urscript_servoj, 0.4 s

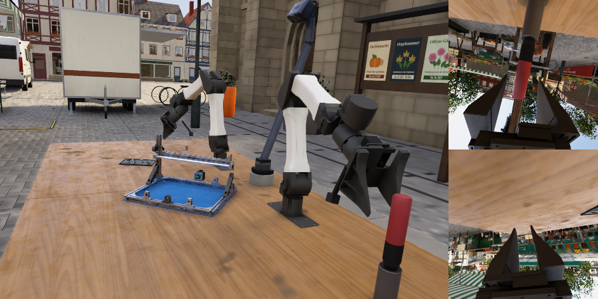R joints -73 9 111 32 54 -51, 244 -652 77, 67 -19 -71, 23 97 -5, 28. L joints -78 -17 129 3 90 0, 140 688 178, 18 89 -42, -98 19 0, 60. Camera 655 1112 408, -39 -90 -21, -92 39 5
servoj([-1.2710, 0.1618, 1.9346, 0.5505, 0.9448, -0.8981]) # right
rq_move(160) # right
servoj([-1.3646, -0.2937, 2.2500, 0.0498, 1.5783, 0.0083]) # left
rq_move(51) # left

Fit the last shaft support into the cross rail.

servoj([-1.5185, 0.1054, 2.0697, 0.5374, 0.8701, -1.0137]) # right
